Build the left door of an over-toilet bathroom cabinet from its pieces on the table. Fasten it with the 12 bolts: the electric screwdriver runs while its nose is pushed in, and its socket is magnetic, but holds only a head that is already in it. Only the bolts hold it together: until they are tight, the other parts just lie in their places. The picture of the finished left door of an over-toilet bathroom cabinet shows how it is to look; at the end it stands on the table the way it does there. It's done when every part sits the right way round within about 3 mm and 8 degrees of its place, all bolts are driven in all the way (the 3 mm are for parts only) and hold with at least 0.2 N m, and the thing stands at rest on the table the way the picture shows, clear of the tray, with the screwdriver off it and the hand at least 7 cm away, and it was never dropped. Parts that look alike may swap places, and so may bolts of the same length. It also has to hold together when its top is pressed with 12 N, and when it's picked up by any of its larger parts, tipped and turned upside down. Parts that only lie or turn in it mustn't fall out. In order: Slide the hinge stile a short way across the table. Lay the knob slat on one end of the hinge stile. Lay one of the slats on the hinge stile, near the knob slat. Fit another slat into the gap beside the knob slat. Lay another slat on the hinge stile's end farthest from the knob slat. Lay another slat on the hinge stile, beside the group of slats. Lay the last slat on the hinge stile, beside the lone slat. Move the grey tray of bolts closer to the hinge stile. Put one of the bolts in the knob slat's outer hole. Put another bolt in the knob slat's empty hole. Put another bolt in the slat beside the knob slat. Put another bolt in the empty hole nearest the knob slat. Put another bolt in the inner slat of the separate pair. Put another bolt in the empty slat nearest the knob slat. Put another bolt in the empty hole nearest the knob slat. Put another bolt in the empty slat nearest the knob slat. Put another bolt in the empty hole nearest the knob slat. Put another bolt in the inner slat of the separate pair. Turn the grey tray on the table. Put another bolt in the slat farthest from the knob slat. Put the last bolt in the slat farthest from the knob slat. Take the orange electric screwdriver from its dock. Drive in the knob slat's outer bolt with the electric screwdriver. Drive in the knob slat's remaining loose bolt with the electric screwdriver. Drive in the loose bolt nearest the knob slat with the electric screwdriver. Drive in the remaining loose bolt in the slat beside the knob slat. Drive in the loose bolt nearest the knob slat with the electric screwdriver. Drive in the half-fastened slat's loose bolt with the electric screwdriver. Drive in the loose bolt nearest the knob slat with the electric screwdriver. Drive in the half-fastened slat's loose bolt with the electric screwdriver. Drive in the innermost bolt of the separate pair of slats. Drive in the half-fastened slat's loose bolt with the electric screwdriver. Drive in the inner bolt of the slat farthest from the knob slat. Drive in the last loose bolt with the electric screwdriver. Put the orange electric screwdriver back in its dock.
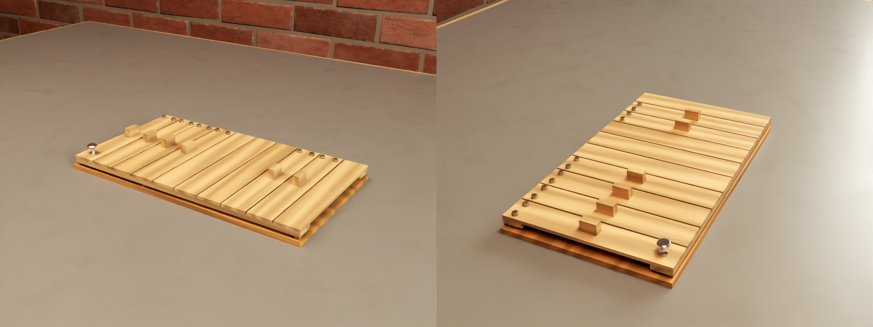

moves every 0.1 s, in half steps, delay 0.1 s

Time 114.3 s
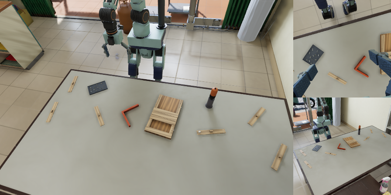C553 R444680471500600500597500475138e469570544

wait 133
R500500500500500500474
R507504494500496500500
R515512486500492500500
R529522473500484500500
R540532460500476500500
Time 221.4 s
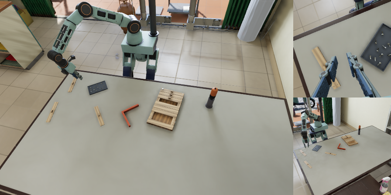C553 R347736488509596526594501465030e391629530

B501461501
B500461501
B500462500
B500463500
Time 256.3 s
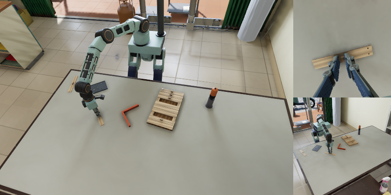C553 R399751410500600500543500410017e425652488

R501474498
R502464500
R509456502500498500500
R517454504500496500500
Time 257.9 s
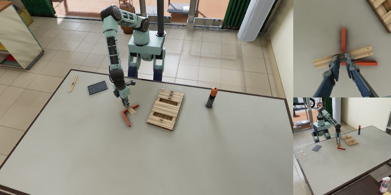C553 R456737420499600500572500430017e445620494

R611498519502482500500
R612498521500482500500
R607498520500482498500e537492493
R605500517500482498500
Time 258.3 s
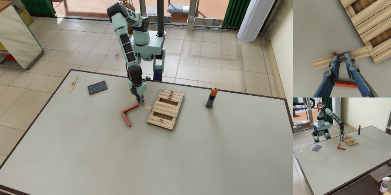C553 R480736424499600500580501441017e455617492

R604500515502480500500
R606496514500480500500
R600498516500482498500e542506488
R597502519500484498500
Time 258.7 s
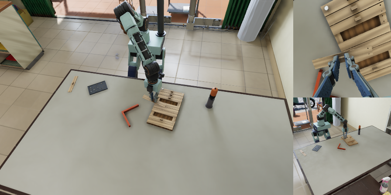C553 R500736427499600500588501452017e463618490

R582508516500486500500
R564514512500488500500
R543522507500492498500
R526526504500494498500
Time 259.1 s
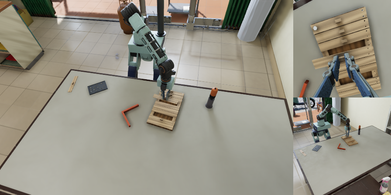C553 R520738431499600500593501462017e473621487

R513526503
R504524501e499516488
R502520500
R500514498
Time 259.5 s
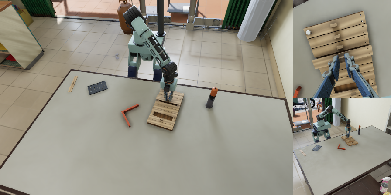C553 R522744431500600500593500464017e474624484

hold
hold
hold
hold
hold
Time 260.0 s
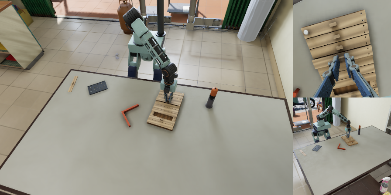C553 R522745431500600500593500464017e474624484

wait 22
R502500500
R502502500
R502506500
R502508500
R500510500
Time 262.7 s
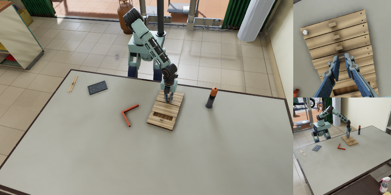C553 R522746431500600500593500464017e474624484

R500510498
hold
R500504500
hold
hold
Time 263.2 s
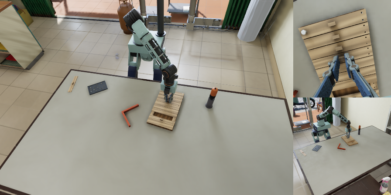C553 R522747431500600500593500464017e475625483

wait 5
R500504500500500500514
R500504500500500500513
hold
hold
hold
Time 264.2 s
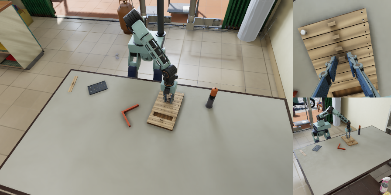C553 R522748431500600500593500464030e475626483

hold
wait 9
R500496500
R500490500
R498482500
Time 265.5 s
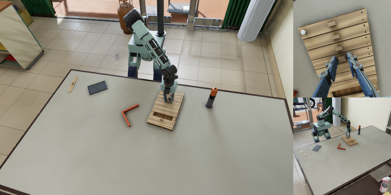C553 R522747431500600500593500464030e475625483

R498474500500502500500
R492466502
R479462505500504500500
R459464510500508500500
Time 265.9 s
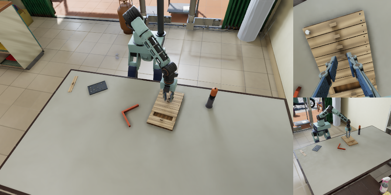C553 R521741431500600500593500463030e473620487

R442472517500512500500
R423482524500516500504e456468533
R407492532502518501500
R395496535502518501500
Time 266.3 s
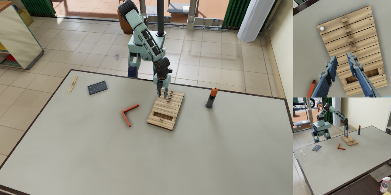C553 R510736435500600499589500455035e466614492

R390494530500520500500
R393496527500520500500
R396498528502518500500e453482538
R398500530502520501500
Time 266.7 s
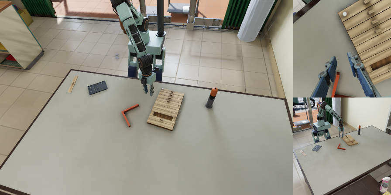C553 R486735441500600499582500443034e457608502

R396500528500520502500
R394502529500520500500
R392502529502520500500e456494533
R392500529502520501500
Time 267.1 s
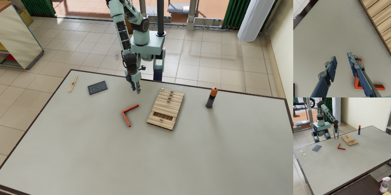C553 R460735449500600500571499430034e445604512

R399500532500518502500
R401500533500518502500
R395502535500520500500
R393504533500520500500e460506530
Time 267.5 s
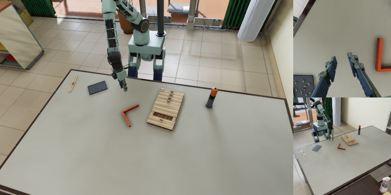C553 R441735455500600500562500421034e440603517

R397502532500520502500
R397502532500520502500
R395502533500520500500
R395502535500520500500
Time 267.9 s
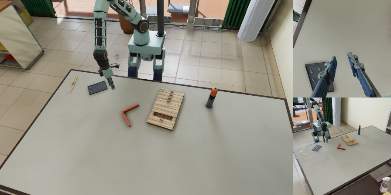C553 R417735462500600500549500413034e432604523

R399502532500518502500e462516521
R397502532500518502500
R392504531500520500500
R392502531500520500500
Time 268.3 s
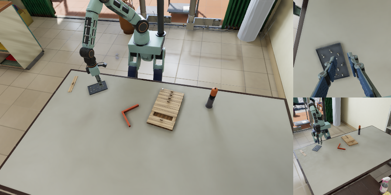C553 R394736469500600500536500407034e423608528

R398498530500520502500
R400498527500520502500e464530513
R396502528500520502500
R396502528500520502500
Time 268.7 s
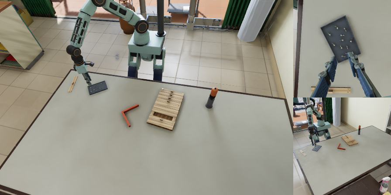C553 R369736476501600500519500402034e412617532

R398498530500520502500
R398498530500518502500
R400500527499518502500e459552508
R410506527500518502500
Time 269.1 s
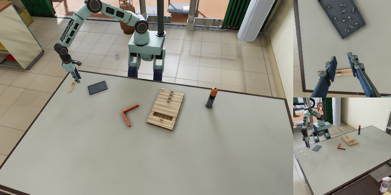C553 R349735482501600501506500400034e406624532

R428514525500514502500
R446520517499510502500
R463518511499506502500
R479516505500504502500
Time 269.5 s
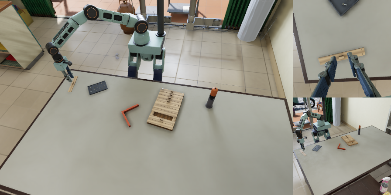C553 R332738487501600500495500400034e399636533

R490514502
R498510500
hold
hold
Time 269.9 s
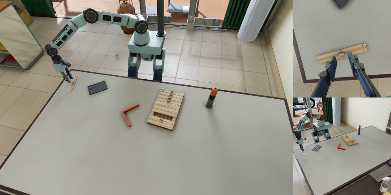C553 R329741488500600500493500400034e397639532

hold
hold
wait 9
R500504500
R498510500
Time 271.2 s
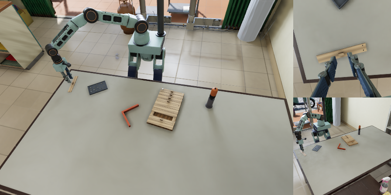C553 R329741487500600500493500400034e398639532

R499520502
R499530504
R501536504
R502534501
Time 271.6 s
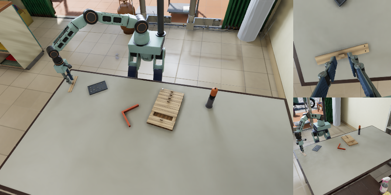C553 R329746488500600500493500400034e397641532

R504526501
R502516500
R500508500
hold
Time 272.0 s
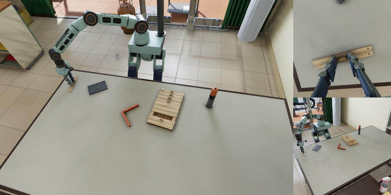C553 R330751488500600500493500400034e396643532

hold
R500500500500500500476
hold
hold
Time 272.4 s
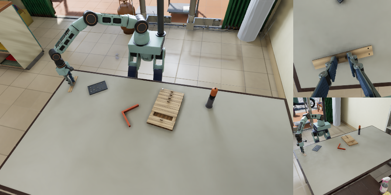C553 R330751488500600500493500400018e396643532

hold
hold
hold
hold
R500500500500500500504
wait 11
R500496500
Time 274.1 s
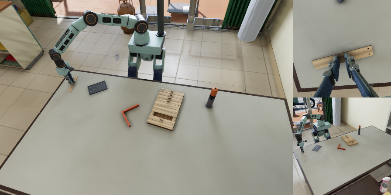C553 R330751488500600500493500400017e396643532

R500490502
R500478502
R500464500
R505452497500498500500
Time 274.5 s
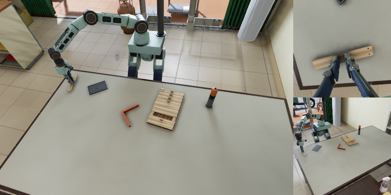C553 R330748488500600500493500400017e396642532

R517450492500496498500
R533456484500494498500e518460508
R554470475500490500500
R571482469502484500500
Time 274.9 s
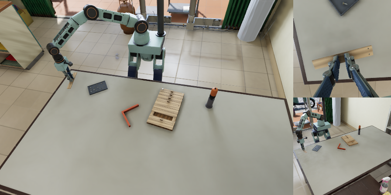C553 R337737485500600500498500400017e401631533

R587494459501482498500
R596500455500482498500
R599500458500480500500e535458492
R597496459500480500500
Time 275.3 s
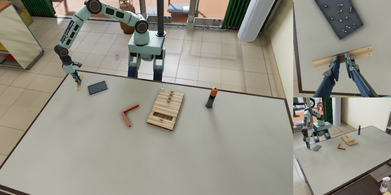C553 R355737477500600500511500401017e407624531

R599498457500480498500
R602500452501480498500
R605500447500480498500
R601500448500482498500e531484476
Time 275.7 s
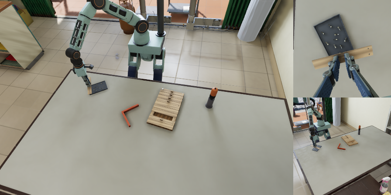C553 R379737466500600500528500404017e417615526

R598502446500482498500
R596502447500480500500
R599498448500480500500
R598496453500480498500e529492473
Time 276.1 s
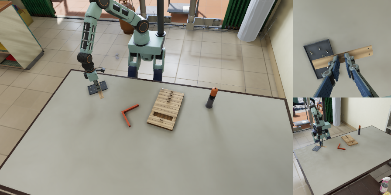C553 R398737456499600500540500408017e423613521

R595500457500480498500
R595502457500480498500
R594502455500482500500e528502469
R593500452500482500500
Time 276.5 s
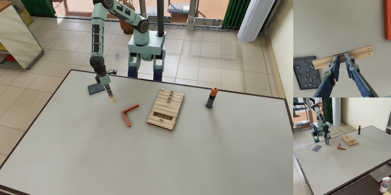C553 R422737445500600500554500416017e432611512

R597500451500480498500
R599500450500480498500
R597500451500480500500
R598500453498480500500e532516462
